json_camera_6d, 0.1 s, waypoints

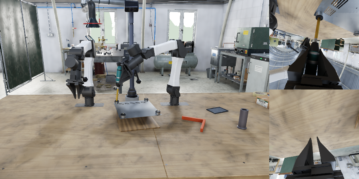R -328 42 1188, -2 99 -10, 100 1 -4, 18. L -91 -43 1237, -76 60 -25, 47 24 -85, 33. Camera 502, 0 -96 -27
{"right": {"position": [-0.328, 0.042, 1.188], "rotation": [0.043, 0.103, 0.994, 0.999, 0.013, -0.044], "gripper": 0.018}, "left": {"position": [-0.091, -0.043, 1.237], "rotation": [0.453, 0.759, 0.467, 0.469, 0.242, -0.849], "gripper": 0.033}}

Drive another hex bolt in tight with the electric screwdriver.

{"right": {"position": [-0.328, 0.042, 1.188], "rotation": [0.029, 0.106, 0.994, 1.000, 0.009, -0.030], "gripper": 0.019}, "left": {"position": [-0.083, -0.043, 1.242], "rotation": [0.394, 0.805, 0.445, 0.468, 0.241, -0.850], "gripper": 0.023}}
